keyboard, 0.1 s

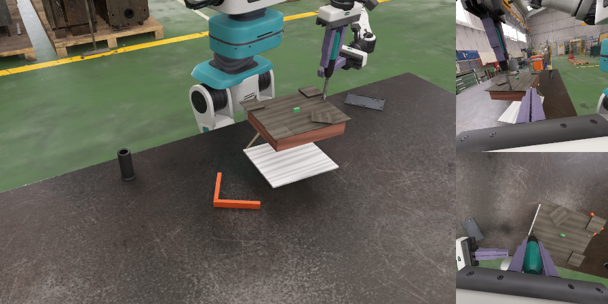R 299 489 1120, -5 100 6, -81 -1 -58, 27. L 319 588 1252, -74 14 -66, -67 0 74, 2. Base. Camera 802, 0 59 81, 100 0 0

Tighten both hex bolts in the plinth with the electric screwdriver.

R> e4 x27 L> x2
